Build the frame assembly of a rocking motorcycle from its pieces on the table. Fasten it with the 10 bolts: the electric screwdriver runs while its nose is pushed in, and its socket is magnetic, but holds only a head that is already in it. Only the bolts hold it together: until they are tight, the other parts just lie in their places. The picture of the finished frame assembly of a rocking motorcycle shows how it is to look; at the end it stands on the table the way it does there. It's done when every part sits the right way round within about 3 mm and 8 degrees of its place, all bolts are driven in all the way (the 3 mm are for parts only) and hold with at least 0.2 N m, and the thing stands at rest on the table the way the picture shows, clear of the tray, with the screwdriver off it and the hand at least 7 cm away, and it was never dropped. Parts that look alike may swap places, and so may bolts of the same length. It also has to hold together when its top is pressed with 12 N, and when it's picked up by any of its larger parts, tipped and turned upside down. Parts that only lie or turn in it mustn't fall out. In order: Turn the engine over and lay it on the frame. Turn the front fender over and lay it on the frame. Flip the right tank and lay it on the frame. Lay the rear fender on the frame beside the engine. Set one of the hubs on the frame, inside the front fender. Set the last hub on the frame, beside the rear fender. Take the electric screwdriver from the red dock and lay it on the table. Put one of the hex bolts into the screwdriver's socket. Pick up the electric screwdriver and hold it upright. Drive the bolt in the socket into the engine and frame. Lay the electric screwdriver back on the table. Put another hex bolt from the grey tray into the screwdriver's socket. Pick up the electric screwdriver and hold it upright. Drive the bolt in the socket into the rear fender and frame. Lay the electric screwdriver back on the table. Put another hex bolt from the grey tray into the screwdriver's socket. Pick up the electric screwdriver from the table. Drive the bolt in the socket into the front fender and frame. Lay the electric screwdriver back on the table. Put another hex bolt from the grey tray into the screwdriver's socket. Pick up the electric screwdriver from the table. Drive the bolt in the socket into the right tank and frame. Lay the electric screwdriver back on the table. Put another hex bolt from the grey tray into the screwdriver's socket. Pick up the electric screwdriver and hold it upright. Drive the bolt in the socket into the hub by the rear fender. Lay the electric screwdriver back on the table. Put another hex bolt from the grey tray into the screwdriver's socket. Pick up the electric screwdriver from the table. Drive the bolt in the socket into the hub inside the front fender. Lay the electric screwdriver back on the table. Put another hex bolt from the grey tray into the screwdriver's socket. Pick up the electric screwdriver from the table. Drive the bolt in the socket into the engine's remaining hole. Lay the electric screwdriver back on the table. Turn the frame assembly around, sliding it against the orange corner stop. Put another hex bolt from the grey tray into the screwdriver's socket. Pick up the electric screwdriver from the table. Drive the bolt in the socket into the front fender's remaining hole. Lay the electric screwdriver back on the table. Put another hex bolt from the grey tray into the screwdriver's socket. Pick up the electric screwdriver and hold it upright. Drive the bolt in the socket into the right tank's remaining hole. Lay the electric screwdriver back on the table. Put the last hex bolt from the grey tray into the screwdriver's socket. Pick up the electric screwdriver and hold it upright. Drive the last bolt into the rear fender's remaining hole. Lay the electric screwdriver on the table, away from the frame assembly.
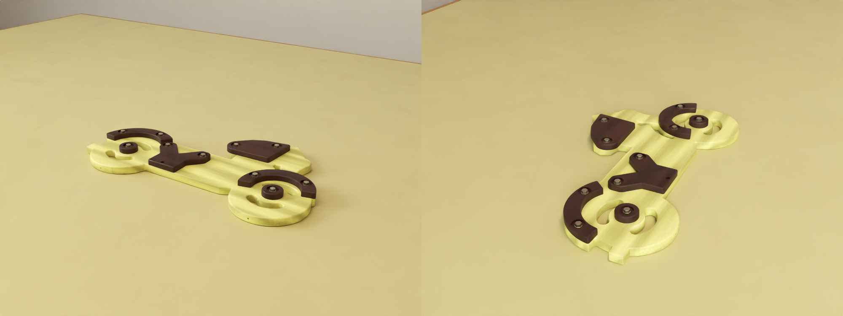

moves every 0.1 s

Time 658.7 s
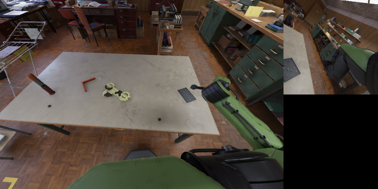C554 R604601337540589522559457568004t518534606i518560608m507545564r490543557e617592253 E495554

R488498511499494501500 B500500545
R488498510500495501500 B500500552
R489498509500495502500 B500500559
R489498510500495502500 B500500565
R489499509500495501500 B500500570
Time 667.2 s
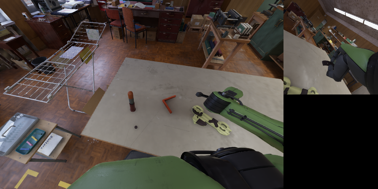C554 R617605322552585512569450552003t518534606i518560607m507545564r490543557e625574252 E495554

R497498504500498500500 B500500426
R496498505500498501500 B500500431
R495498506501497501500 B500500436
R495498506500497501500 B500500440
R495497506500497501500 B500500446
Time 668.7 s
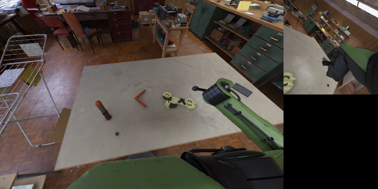C554 R607601333543588521561455565003t518534606i518560607m507545564r490543557e620587252 E495554

R498500501500499500500
R499500500
hold
hold
R500500500
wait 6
R500500501
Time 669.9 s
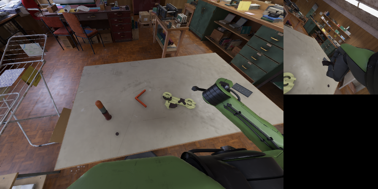C554 R607601334542588521561455565003t518534606i518560607m507545564r490543557e619588253 E495554

R504502502501503502500
R509504505503507504500
R514507507504511506500
R518509508505513507500
R519510509505514508500
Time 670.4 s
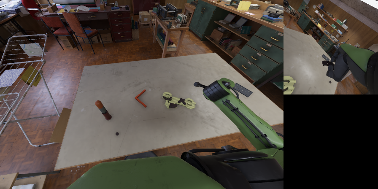C554 R612604336538590520573458553003t518534606i518560607m507545564r490543557e617591255 E495554

R519511508506515508500
R518512507506516508500
R518512507505515508500
R517513507505515508500
R516513506505515508500
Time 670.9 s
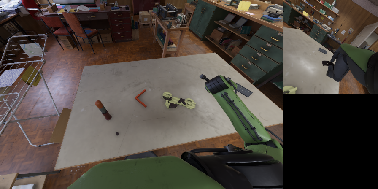C554 R621611341529594519590466527003t518534606i518560607m507545564r490543557e613596259 E495554

R515515505505515507500
R514516504505516507500
R513516504505516507500
R512517504505516507500
R510518503504516507500
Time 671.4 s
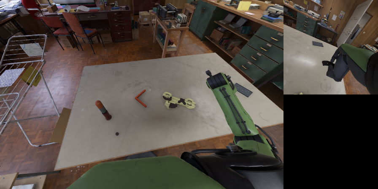C554 R628619344521596520598479497003t518534606i518560607m507545564r490543557e608600264 E495554

R509519503504516507500
R507520503503516507500
R505521503503516507500
R503520502503516507500
R502521502502517507500
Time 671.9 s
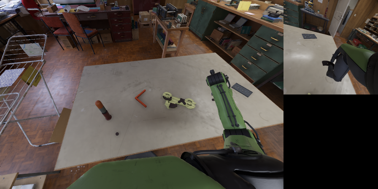C554 R632630345514597521595493468003t518534606i518560607m507545564r490543557e602603271 E495554

R500521502502517507500
R498522502501516507500
R495523501501516506500
R493523501500517506500
R490523500500517506500
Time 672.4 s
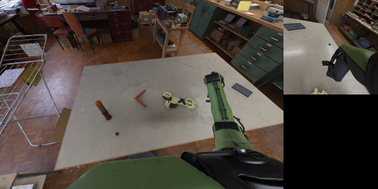C554 R630642346508598520581505441003t518534606i518560607m507545564r490543557e595605279 E495554

R487523501499517506500
R482524500498517506500
R478526501496516507500
R474527501493513509500
R472525501492511510500
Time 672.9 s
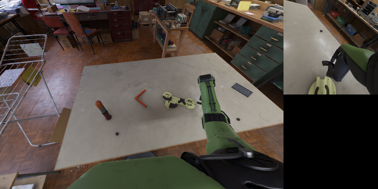C554 R620655346500599512559510420003t518534606i518560607m507545564r490543557e586605290 E495554

R474521500492512508500
R478517499494513505500
R482515497497513500500
R484515497500512497500
R490516498501509496500
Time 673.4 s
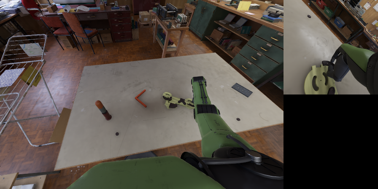C554 R609665345496600504539506408003t518534606i518560607m507545564r490543557e578602298 E495554

R494514499502505498500
R498508500
R499503500
hold
hold
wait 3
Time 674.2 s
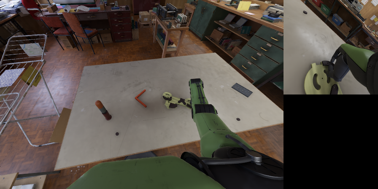C554 R608669345498600506535506407003t518534606i518559607m507545564r490543557e576602299 E495554

hold
hold
hold
hold
hold
hold
Rt500505498
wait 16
R500500500501500499500
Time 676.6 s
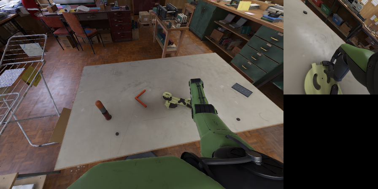C554 R608669345498600506535506407003t517534606i518560607m507545564r490543557e576602299 E495554

R500500500501500498500
R500501499502500498500
R499501500502500497500
R499502499503500497500
R500501500503500497500
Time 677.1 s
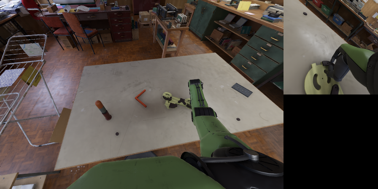C554 R608670345503599510536508407003t517534606i518560607m507545564r490543557e576605296 E495554

R500501500503500497500
R500501500503500498500
R499501499503500498500
R499501500502500498500
R500501500502500499500
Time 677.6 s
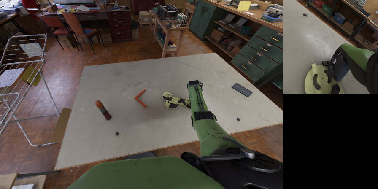C554 R608670345507599515536512407003t517534606i518560607m507545564r490543557e577609292 E495554

R500502500
R500503500
hold
R500502500
hold
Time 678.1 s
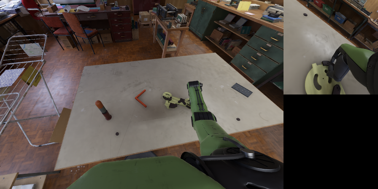C554 R608671345507598516536512408003t517534606i518560607m507545564r490543557e577609292 E495554

hold
hold
hold
hold
hold
hold
hold
hold
hold
Ri501497499
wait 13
R500501500i500497499
R499500500
R499499499
R499499499500501500500
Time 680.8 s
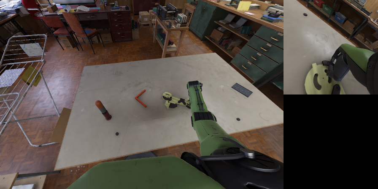C554 R608671345507598516536512408003t517534606i518560607m507545564r490543557e576609292 E495554

hold
R500499500500502500500
R500500500
R500501500500501500500
hold
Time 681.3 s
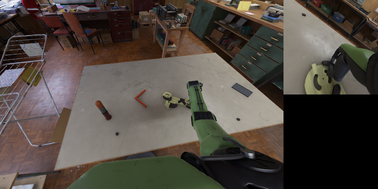C554 R608671345508598515534512407003t517535606i518560607m507545564r490543557e576609292 E495554

R500501500
hold
Rt501504498
hold
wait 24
R500500500
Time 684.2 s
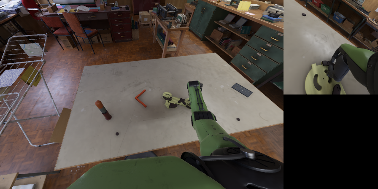C554 R608671345508598515534512407003t517535606i518560607m507545564r490543557e576608292 E495554

R500499500
hold
R500499501
R500500501500501500500
R500501501
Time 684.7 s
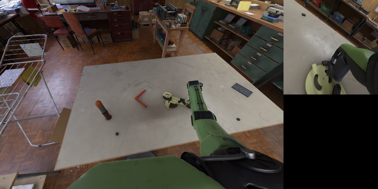C554 R608671345508599515533512406003t517535606i518560607m507545564r490543557e576608293 E495554

hold
hold
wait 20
Rt501505497
hold
hold
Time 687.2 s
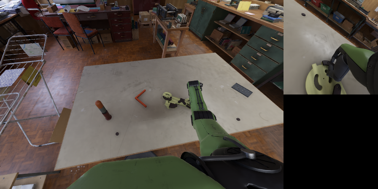C554 R608671345508598515533512406003t518535606i518560607m507545564r490543557e576608293 E495554

hold
Rt501504498
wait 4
Rt501507497i501494498
Rt501508496i501493497m500500499
R500500500r500500499
Rt501507496
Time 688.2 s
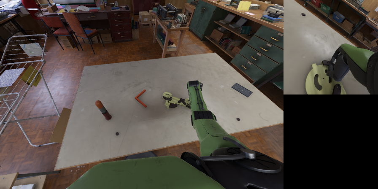C554 R608671345508598515533512406003t518535606i518560607m507545563r490543556e576608293 E495554

Rt501503499i501497499
Rt500499500i500501500m500500501r500500501
Rt500498500i500502500r500500501
Rt500497501
Rt500498500i500502500m500500501r500500501
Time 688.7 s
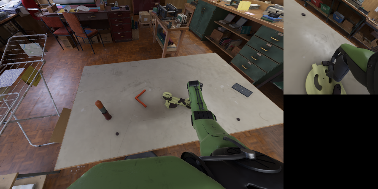C554 R608671345508598515533512406005t518533606i518562607m507545564r490543557e576608293 E495554

Rt500498500m500499505r500498504
Rt500496500i499503500m500499507r500499505
Rm500499507r500499505
Rm500500505r500499505
Ri500501500m500500503r500499504
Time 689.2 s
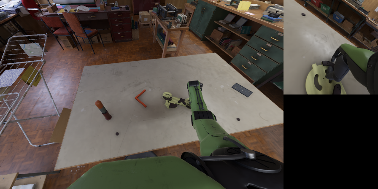C554 R608671345508598515533512406011t518529606i517565608m507543572r490541563e576608293 E495554

R500495500r500499503
R500489500500500499500m500500501
R501486500502498498500
R500488499504497497500
R500489499507495495500
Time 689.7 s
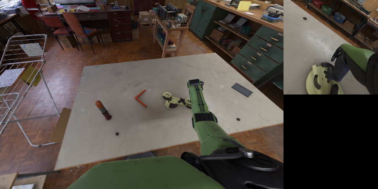C554 R608666345510598518536513408011t518528606i518566608m507543574r490540566e578610290 E495554

R500488499509493494500
R500487499509493495500
R499487499508494496500
R499491500505496497500
hold
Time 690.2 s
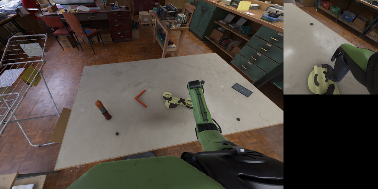C554 R608660346515593533547523415011t518528606i518566608m507543574r490540566e581615280 E495554

hold
R500500501500500500500
hold
hold
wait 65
R500500500500498500500t499494501i499505500
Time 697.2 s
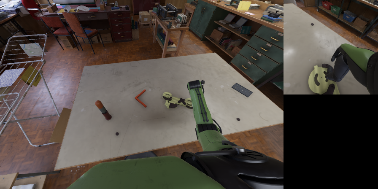C554 R608660346515593533547523415011t518528606i518566608m507543574r490540566e581615279 E495554

R499501501500495500500
R499502501500490501500t499496500
R498503502500486501500i500502500
R498503502499484501500
R497502502499482501500
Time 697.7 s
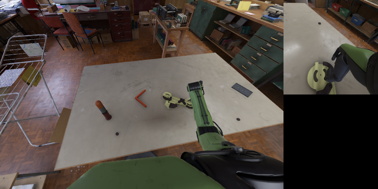C554 R607661346509593535560523423019t517523607i517571608m507543574r490540566e582616276 E495554

R496502502499482500500
R496502501499482500500
R496502501499482500500
R496502501499482499500
R495501501499482499500
